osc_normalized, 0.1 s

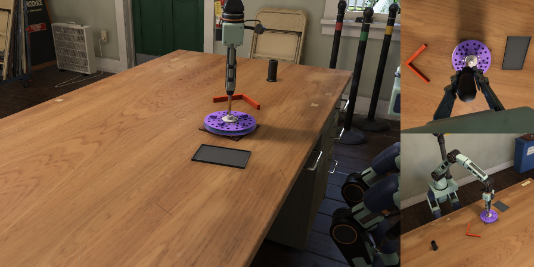R 555 248 150, 0 0 -100, -43 90 0, 32. Base. Camera 110 1312 509, 42 -81 -42, -89 -46 1

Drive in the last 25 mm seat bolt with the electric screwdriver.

[0.000, 0.000, -0.012, 0.000, 0.000, 0.000, 1.00, 0.000, 0.000, 0.000]
